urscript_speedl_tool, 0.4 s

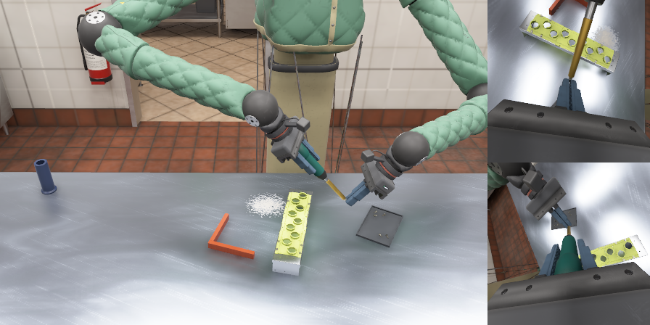R 174 637 935, 66 75 -1, -34 28 -90, 34. L 289 757 934, -62 79 0, 1 1 100, 2. Base. Camera 877, 0 56 83, 100 0 0

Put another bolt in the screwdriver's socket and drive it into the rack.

speedl(in_tool([0.001, 0.001, 0.023, 0.00, 0.00, 0.00]), a=5) # right
rq_move(255) # right
speedl(in_tool([0.000, 0.000, 0.000, 0.00, 0.00, 0.00]), a=5) # left
rq_move(254) # left
set_base([0.000, 0.000, 0.000])
